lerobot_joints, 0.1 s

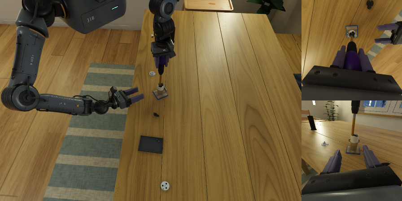R joints 55 48 -125 104 36 23 -146, 346 -36 71, 25 97 -8, 94 -22 26, 60. L joints 117 23 -117 122 -64 13 -24, 381 91 224, 0 0 -100, -50 -87 0, 34. Torso joints 726. Base. Camera 866 -431 918, -42 39 -81, 68 73 0
{"right_j1.pos": 54.7, "right_j2.pos": 48.0, "right_j3.pos": -125.3, "right_j4.pos": 103.8, "right_j5.pos": 36.0, "right_j6.pos": 22.7, "right_j7.pos": -146.4, "right_grip.pos": 64, "left_j1.pos": 117.2, "left_j2.pos": 22.9, "left_j3.pos": -116.8, "left_j4.pos": 122.2, "left_j5.pos": -63.7, "left_j6.pos": 13.2, "left_j7.pos": -23.6, "left_grip.pos": 37, "t1.pos": 725.8, "forward.pos": 0.0, "left.pos": 0.0, "turn_left.pos": 0.0}

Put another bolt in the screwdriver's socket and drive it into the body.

{"right_j1.pos": 54.6, "right_j2.pos": 48.0, "right_j3.pos": -125.3, "right_j4.pos": 103.8, "right_j5.pos": 36.0, "right_j6.pos": 22.7, "right_j7.pos": -146.4, "right_grip.pos": 64, "left_j1.pos": 117.3, "left_j2.pos": 22.9, "left_j3.pos": -116.7, "left_j4.pos": 122.1, "left_j5.pos": -63.8, "left_j6.pos": 13.5, "left_j7.pos": -23.6, "left_grip.pos": 0, "t1.pos": 725.9, "forward.pos": 0.0, "left.pos": 0.0, "turn_left.pos": 0.0}
